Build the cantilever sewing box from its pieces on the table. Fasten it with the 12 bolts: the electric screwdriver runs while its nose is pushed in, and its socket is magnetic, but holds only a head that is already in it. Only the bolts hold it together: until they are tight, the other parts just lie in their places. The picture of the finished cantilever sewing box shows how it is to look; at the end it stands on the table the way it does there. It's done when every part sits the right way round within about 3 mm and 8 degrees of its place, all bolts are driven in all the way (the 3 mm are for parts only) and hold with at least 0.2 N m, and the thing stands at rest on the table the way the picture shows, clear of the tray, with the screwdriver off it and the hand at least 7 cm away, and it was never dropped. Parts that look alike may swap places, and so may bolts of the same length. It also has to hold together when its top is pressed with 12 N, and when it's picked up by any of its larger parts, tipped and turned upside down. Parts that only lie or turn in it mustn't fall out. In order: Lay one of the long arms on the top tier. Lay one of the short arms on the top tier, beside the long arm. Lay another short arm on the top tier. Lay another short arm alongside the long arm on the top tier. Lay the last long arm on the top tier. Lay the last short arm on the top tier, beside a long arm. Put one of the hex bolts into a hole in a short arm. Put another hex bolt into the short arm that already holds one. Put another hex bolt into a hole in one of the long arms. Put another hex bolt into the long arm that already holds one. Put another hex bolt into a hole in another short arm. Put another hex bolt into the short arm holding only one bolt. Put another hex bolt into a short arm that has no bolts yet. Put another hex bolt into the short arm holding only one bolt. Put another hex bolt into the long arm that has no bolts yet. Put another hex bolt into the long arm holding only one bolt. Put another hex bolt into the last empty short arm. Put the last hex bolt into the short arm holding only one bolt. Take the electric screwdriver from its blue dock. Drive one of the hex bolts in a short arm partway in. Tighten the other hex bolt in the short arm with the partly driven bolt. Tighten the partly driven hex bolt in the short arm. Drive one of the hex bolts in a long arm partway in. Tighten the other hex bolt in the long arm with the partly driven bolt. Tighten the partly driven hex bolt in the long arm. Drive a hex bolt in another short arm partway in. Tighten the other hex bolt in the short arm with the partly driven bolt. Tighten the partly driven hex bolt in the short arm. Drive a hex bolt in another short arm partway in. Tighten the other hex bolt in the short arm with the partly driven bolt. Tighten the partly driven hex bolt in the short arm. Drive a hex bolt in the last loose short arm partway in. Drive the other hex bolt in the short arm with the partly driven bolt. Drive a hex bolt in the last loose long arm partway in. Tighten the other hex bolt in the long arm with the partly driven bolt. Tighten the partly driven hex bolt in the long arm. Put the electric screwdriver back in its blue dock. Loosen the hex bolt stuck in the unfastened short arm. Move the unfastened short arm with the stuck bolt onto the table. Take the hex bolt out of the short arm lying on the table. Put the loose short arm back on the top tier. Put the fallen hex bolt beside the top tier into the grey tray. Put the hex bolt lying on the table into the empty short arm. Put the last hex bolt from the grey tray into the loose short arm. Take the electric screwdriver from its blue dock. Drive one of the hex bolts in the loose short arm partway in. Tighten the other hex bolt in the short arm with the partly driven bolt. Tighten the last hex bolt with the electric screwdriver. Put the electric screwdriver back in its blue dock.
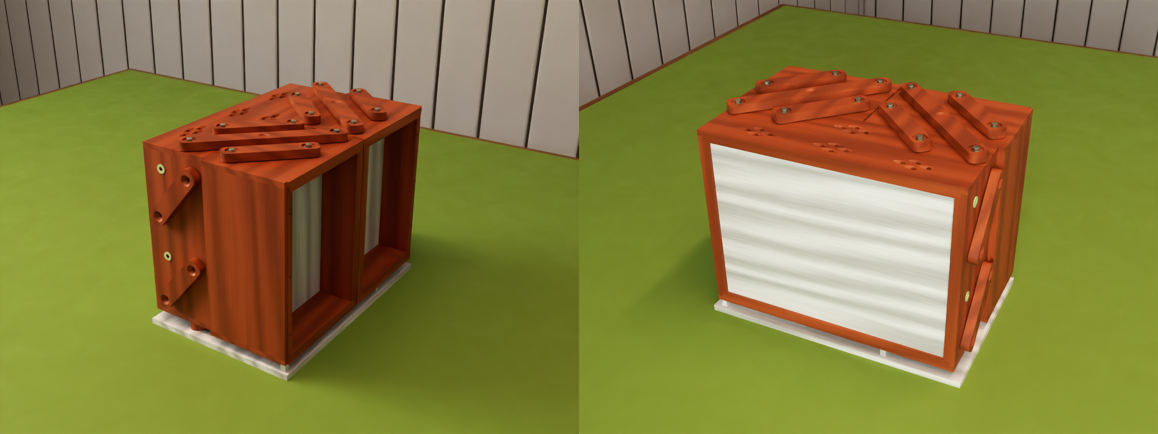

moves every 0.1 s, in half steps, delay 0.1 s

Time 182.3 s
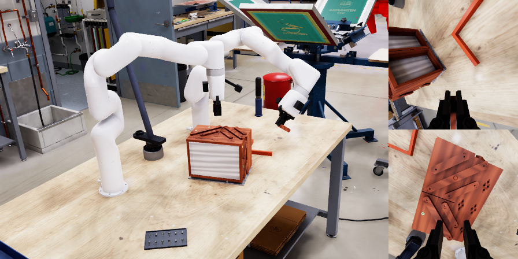C523 R513651653500600499500499400030e407587634 L584685690440574471567567531008e532599749

R543458470500536500500 L420446441483480532500
R541460470500536502500 L424448445481478530500
R541460470500538500500 L422446443479478530500
R541460470500538500500 L422446443479480528500
